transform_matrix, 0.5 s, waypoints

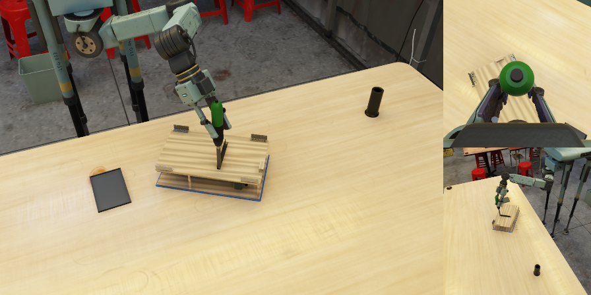R 845 252 979, 47 29 -83, 53 -85 0, 30. Base. Camera 1669 -11 1713, -69 23 -68, 34 94 -3
matrix: 0.708 0.526 0.472 0.845 0.440 -0.851 0.288 0.252 0.552 0.004 -0.834 0.979; gripper: 0.030
base: 0.000 0.000 0.000

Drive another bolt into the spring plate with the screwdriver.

matrix: 0.612 0.684 0.397 0.845 0.573 -0.730 0.373 0.253 0.544 -0.001 -0.839 0.977; gripper: 0.001
